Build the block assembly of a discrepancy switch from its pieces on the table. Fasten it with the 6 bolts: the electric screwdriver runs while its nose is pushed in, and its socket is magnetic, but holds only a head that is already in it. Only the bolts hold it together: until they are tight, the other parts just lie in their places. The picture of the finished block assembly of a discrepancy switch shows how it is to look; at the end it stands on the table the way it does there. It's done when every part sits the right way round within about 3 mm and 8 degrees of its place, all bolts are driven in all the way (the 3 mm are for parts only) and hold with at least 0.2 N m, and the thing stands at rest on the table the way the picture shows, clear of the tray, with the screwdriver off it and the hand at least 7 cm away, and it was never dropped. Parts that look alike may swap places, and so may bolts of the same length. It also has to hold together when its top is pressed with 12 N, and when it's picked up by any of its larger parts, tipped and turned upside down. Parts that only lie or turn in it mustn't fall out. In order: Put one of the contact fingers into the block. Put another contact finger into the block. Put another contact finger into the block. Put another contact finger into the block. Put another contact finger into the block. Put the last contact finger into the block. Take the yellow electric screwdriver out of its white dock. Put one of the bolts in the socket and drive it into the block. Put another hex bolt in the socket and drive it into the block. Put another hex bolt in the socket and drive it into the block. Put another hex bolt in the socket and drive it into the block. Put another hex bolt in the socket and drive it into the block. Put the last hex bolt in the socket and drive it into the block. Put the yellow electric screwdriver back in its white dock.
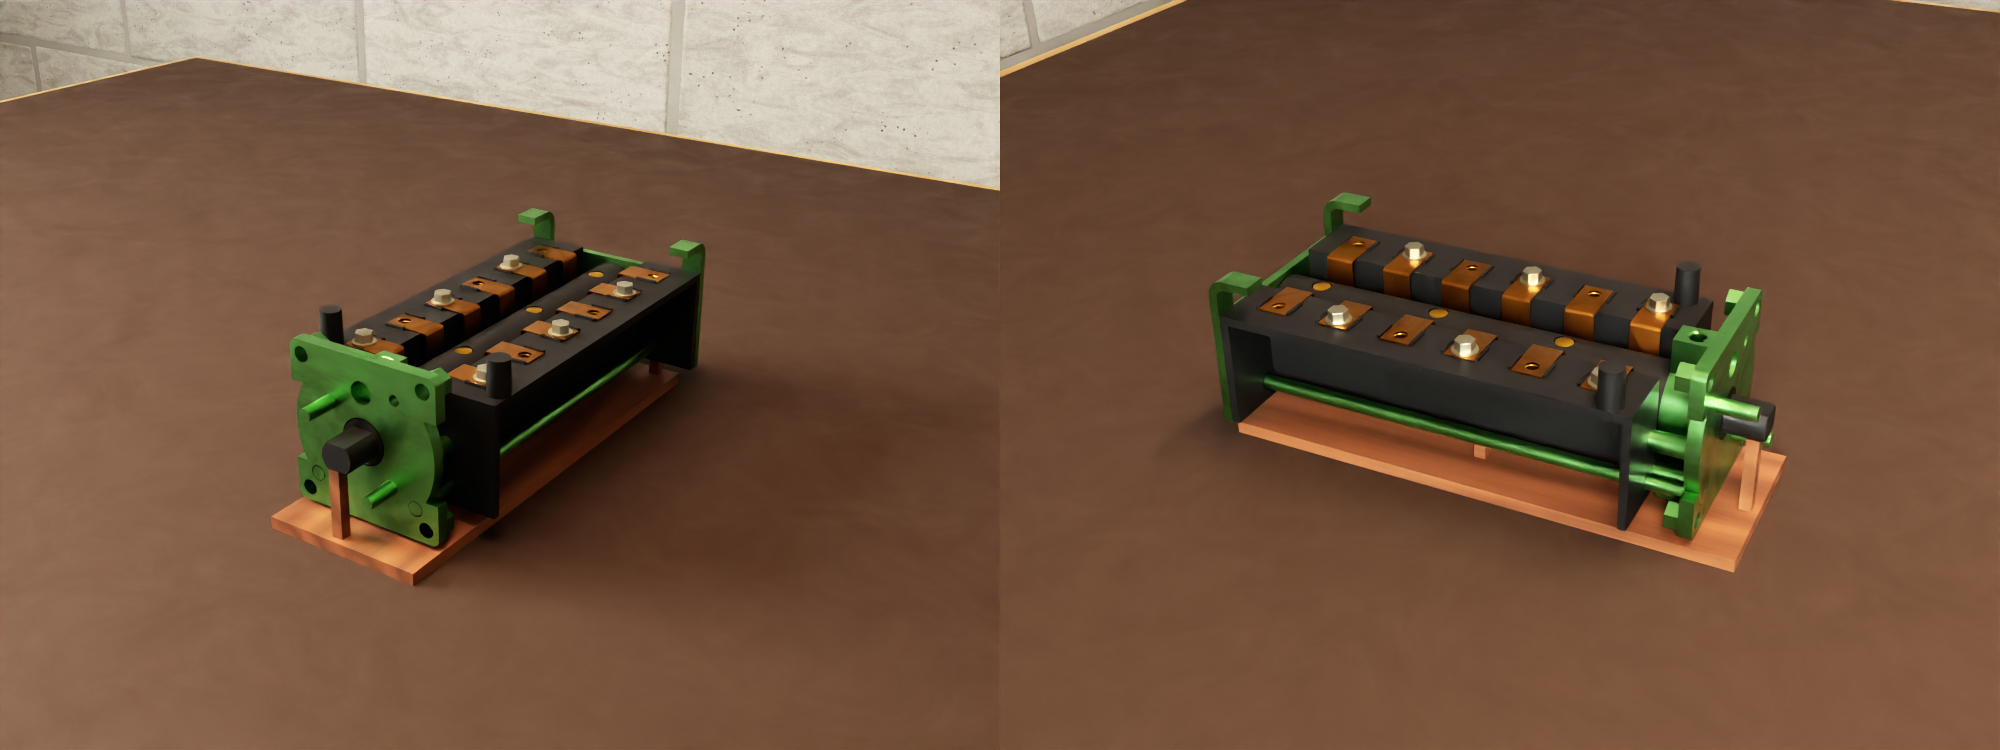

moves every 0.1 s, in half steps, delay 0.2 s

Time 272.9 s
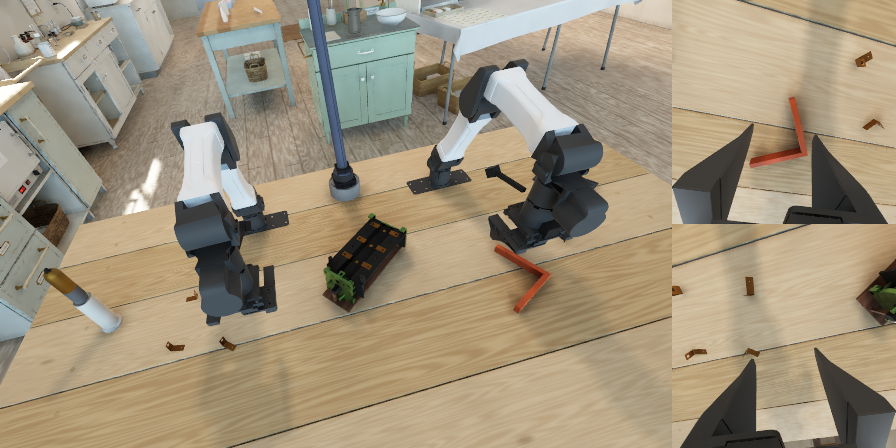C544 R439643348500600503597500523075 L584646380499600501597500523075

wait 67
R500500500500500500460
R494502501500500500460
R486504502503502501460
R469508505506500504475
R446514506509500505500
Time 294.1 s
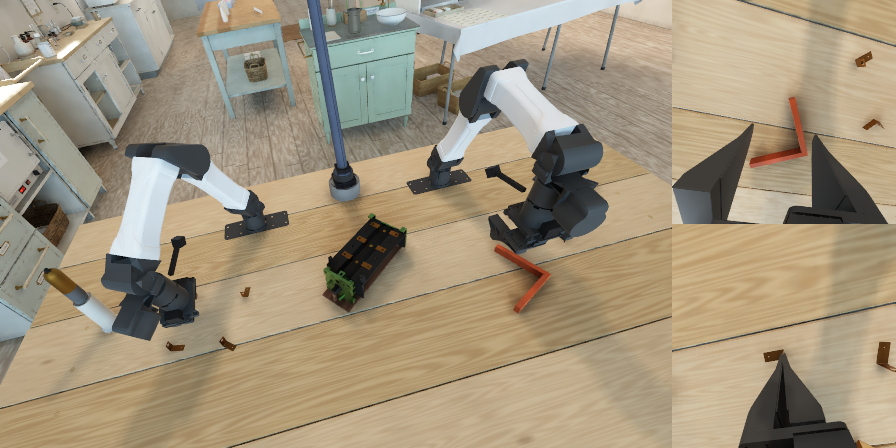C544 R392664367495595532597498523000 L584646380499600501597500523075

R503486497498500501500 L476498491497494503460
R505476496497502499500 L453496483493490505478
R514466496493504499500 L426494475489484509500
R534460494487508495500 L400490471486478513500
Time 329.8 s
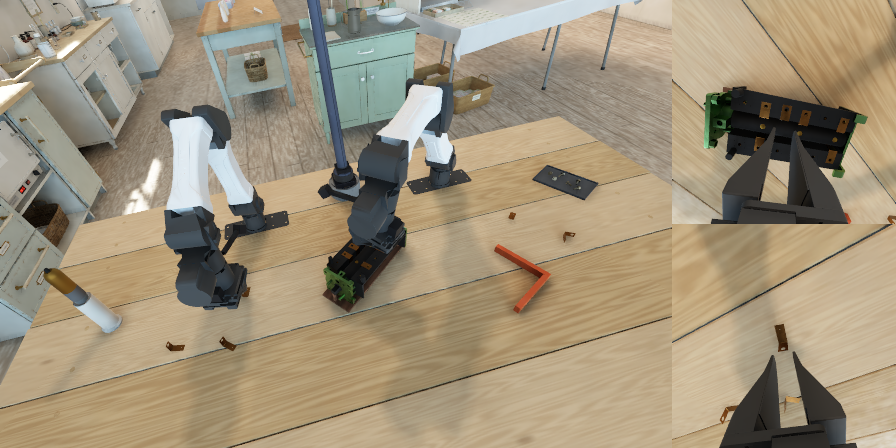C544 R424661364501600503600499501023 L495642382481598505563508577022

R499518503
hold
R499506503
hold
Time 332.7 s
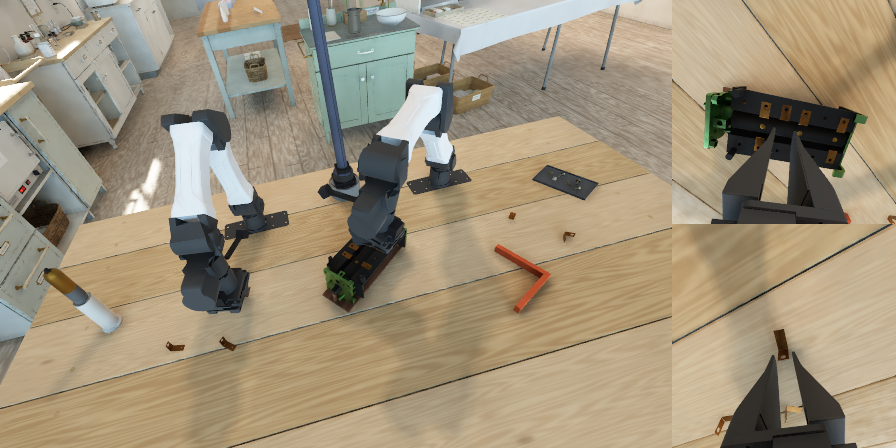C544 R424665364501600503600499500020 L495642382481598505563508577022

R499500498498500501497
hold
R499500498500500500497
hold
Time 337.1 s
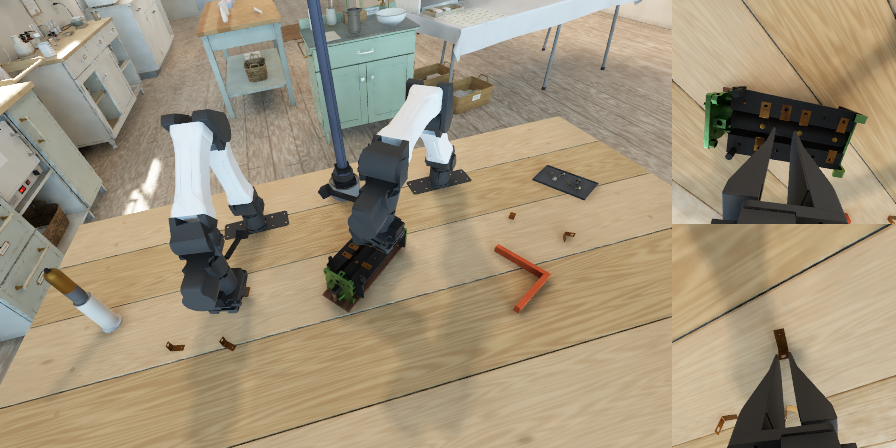C544 R424664364501600503600499501013 L495641382480598505563508578022

R518462490488488503500 L547426532496494545500
R532460484480478504500 L557412545492492556500
R552466484475466507500 L559412560487494560500
R568472486468456507500 L555424566484496559500
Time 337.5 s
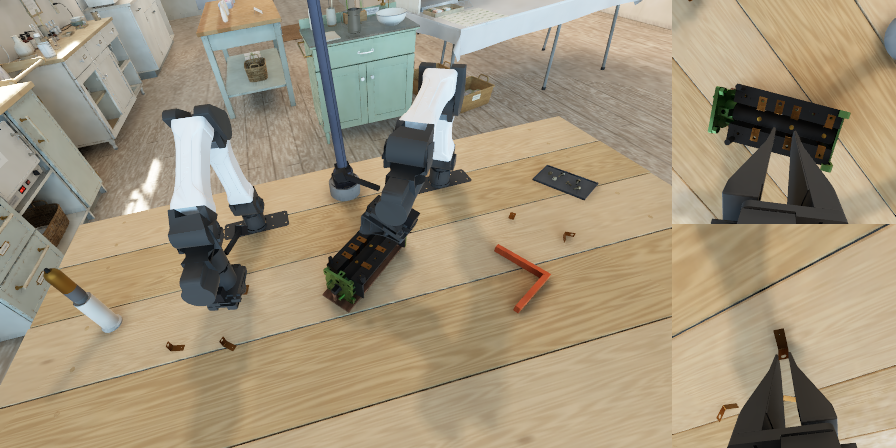C544 R426659363500600498600500507013 L502631386458591502556523580022

R582474488462450508500 L538452562487498549500
R589472494459450505500 L519480548490498537500
R595466498456450504500 L505496531494498522500
R601460502454450500500 L495502519
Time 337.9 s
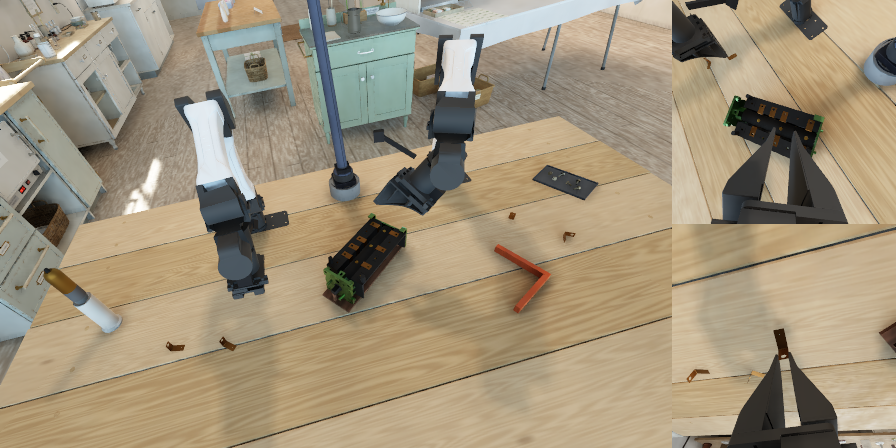C544 R439654360499597477594508532013 L509621396433574494543544579022

R602454510455450498500 L496500506498500505500
R604450518456450493500
R605446531455450491500
R607444545455452487500
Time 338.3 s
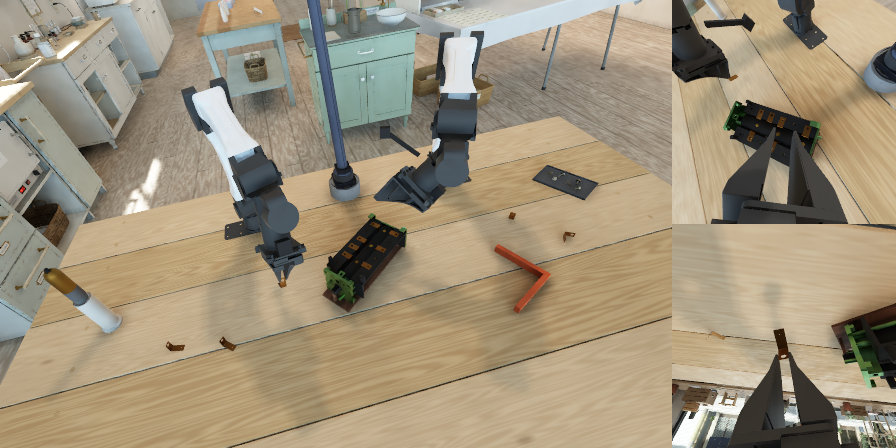C544 R457647361511588453581519555013 L509621398430571493541548578022

R604442557456452484500
R603442566457452482500
R600446574461454480500
R598454584463454479500
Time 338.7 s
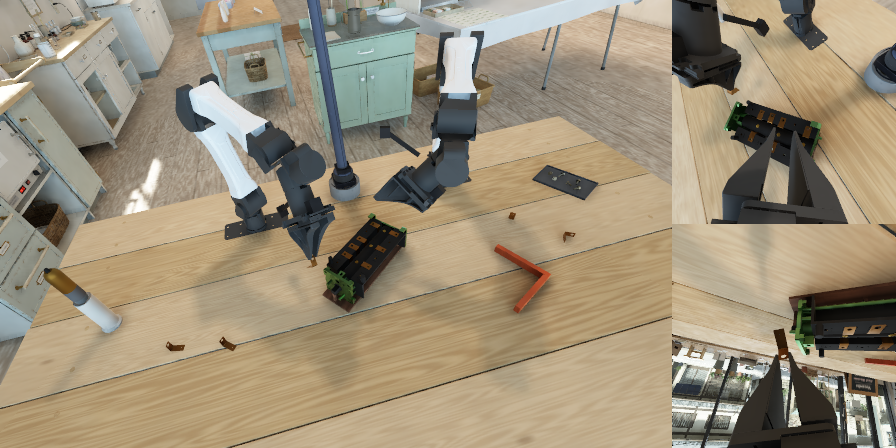C544 R475637369534571439565529570013 L509621398430571493541548578022

R591462593467456479500
R583470601469456479500
R572480600476460480500
R555490592479466483500
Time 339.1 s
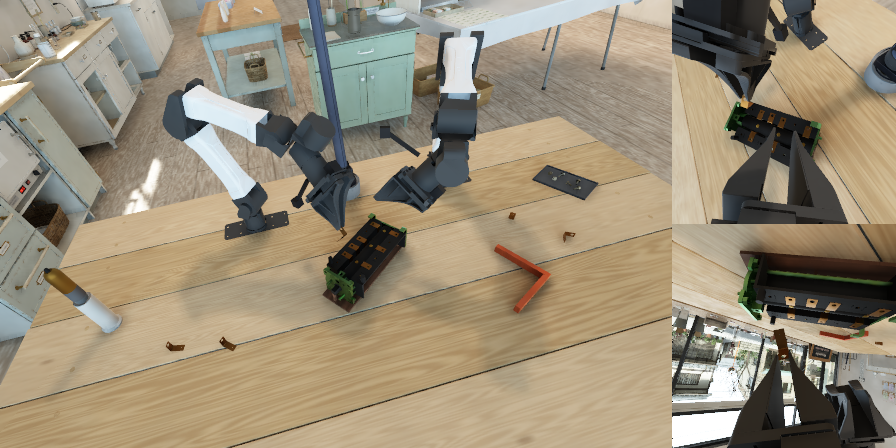C544 R492631385559553439548537579013 L509621398430571493541548578022

R536496567486476489500
R520498541491486493500
R511498519
hold
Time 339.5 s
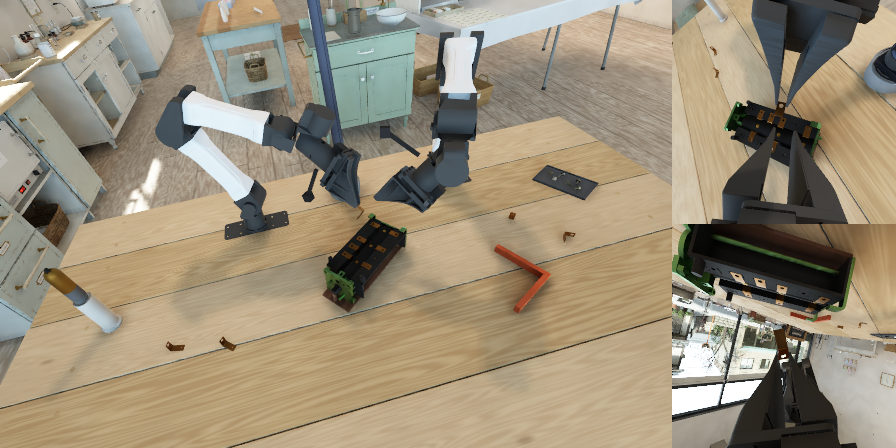C544 R500630397572543446538541583013 L509621398430571493541548578022

R501500502499498498500
hold
hold
hold
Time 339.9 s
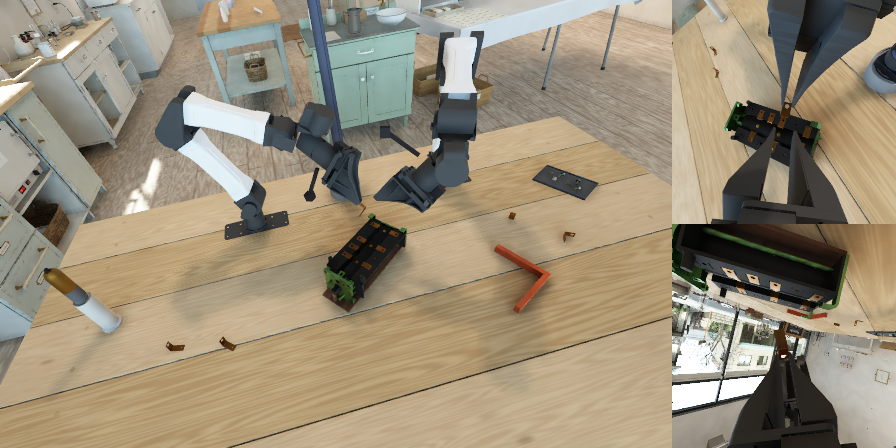C544 R500630398573542446538541583013 L509621398430571493541548578022

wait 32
L497500503
L495502504
L490510502
L481520502501502502500
L474528500501504502500
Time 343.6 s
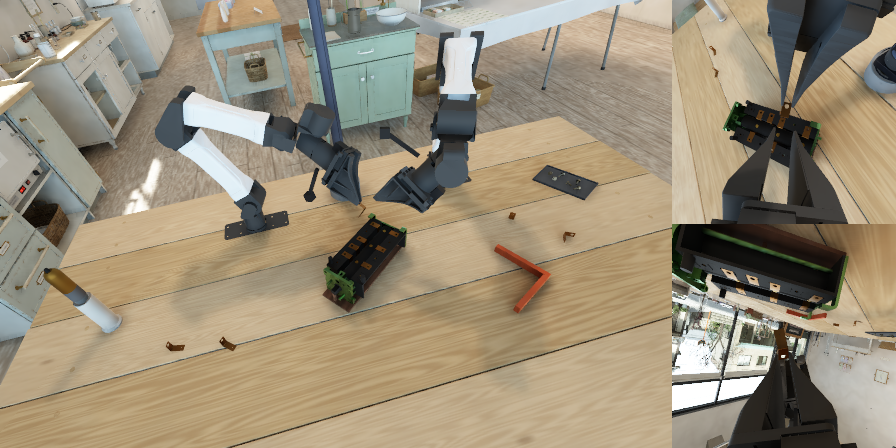C544 R500630398573542446537541583013 L508622398430571494541547578022

L470534500501504502500
L471534499
L476532500
L482524499
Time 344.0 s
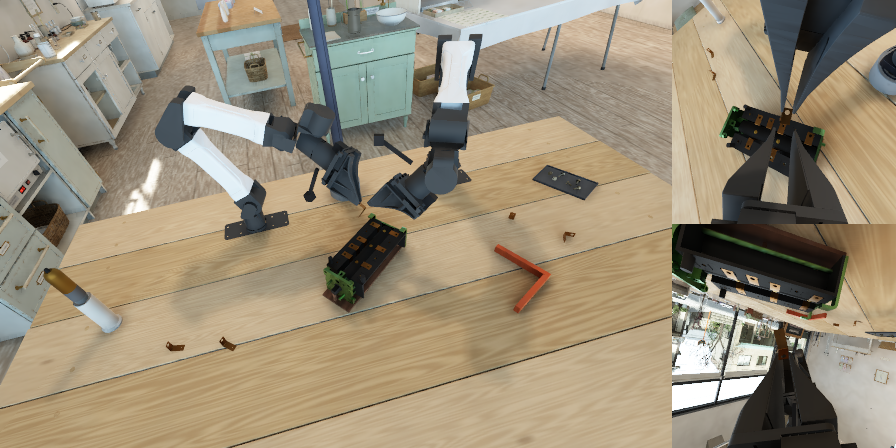C544 R500630398573542446537541583013 L503627398429570495542548577022

L489518500
L494512501
hold
hold
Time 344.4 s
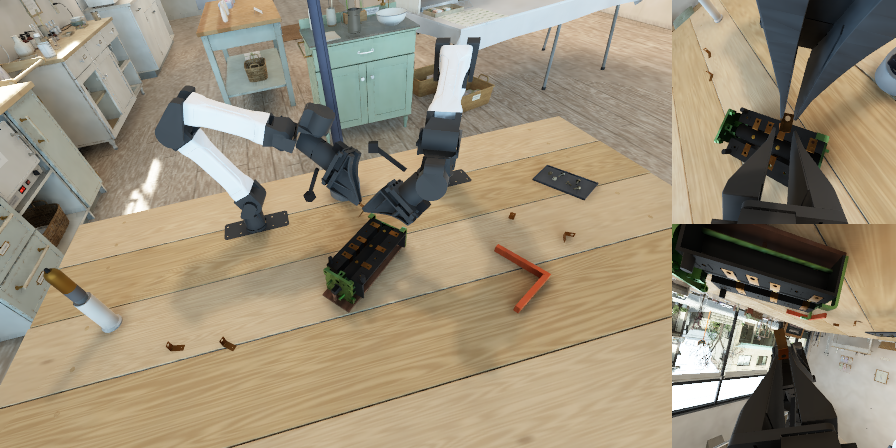C544 R500630398573542446537541583013 L501629398429570495542548577022

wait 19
L500504500
L501502497500500500497
hold
L500502500500500500497
hold
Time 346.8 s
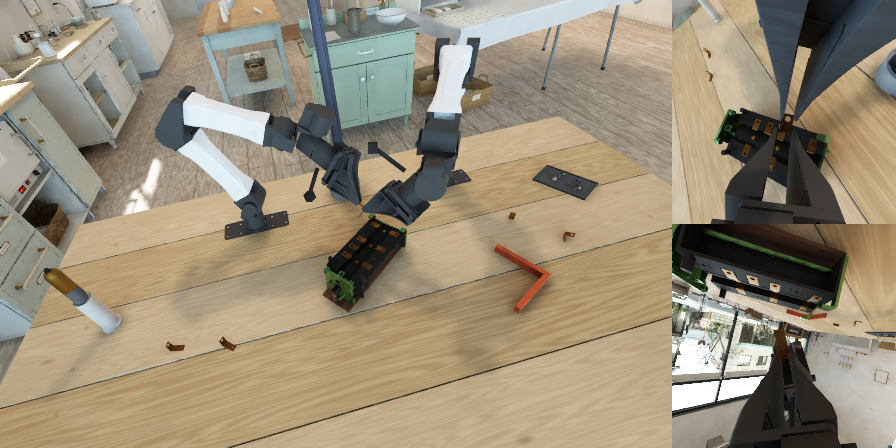C544 R500630398573542446537541583013 L501629398429570494542549577019

L498502501500500500497
hold
R501498502 L501502497500500500497
hold
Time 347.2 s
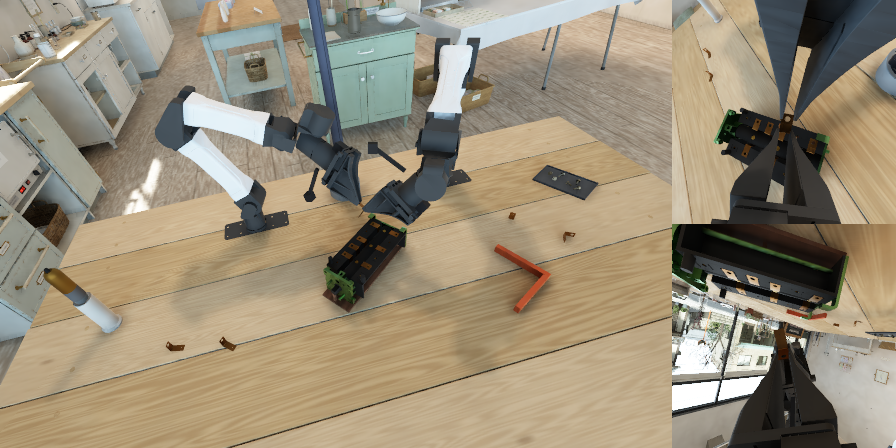C544 R500630398573542446537541583013 L501629398429570495542549577013

hold
L500502500500500500497
hold
hold
hold
L500502500
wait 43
R500498500499500498509
hold
R502498499
R502498499500500500500
hold
R501496502
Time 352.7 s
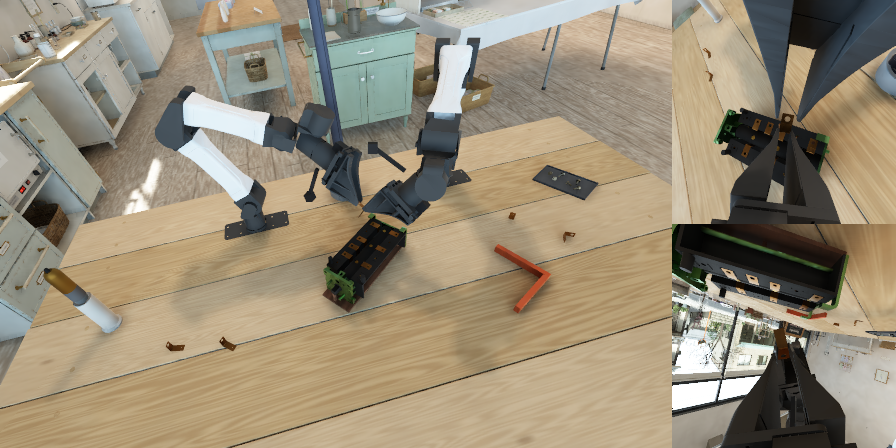C544 R500630398573542446538541583022 L501629398429570495542549577013

R497494503
R492490506
R483486505500502500500
R473484494498504505500
R466488473498506516504
R466500443498508529500
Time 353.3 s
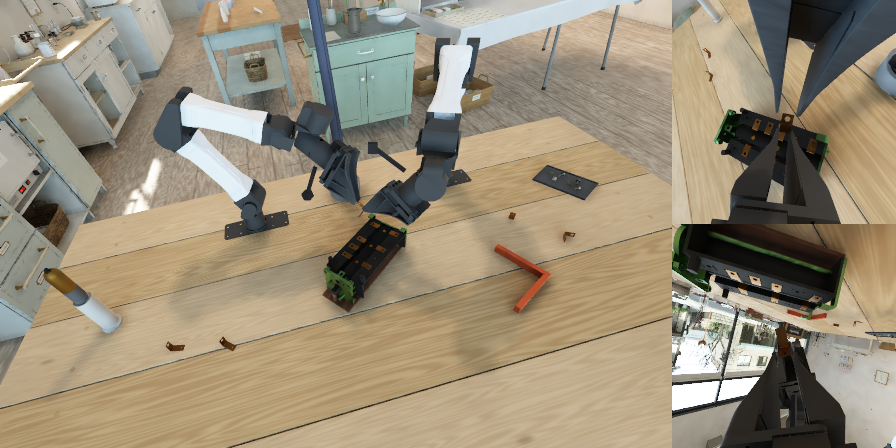C544 R497628398572543445538542582022 L501629398429570495542549577013

R462510414500510539500
R457522392502512545497
R448530385507510545500 L499502498501500497500
R440534387512510543500 L497508497503500492500
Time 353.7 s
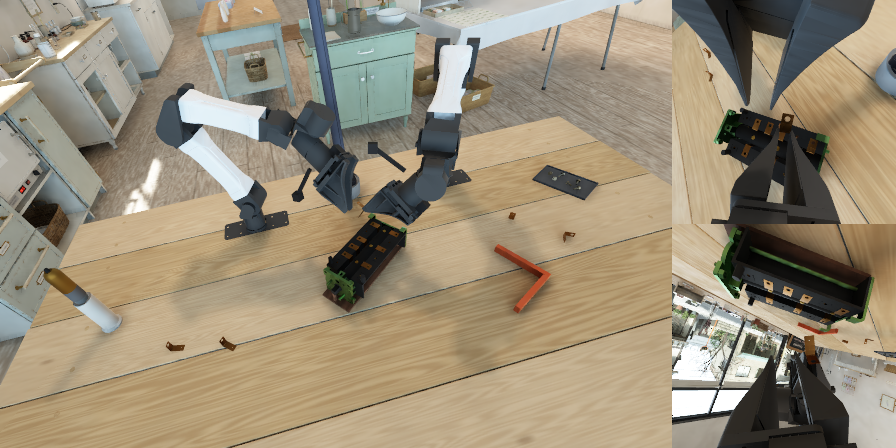C544 R491630386559556441533550580023 L501629398429570495542549577013

R431534391518510540500 L497514493505500482500
R424532396522510536500 L494522487509502470500
R418530403525510533500 L497528484510502458500
R414530407527510527500 L503532486512504447500
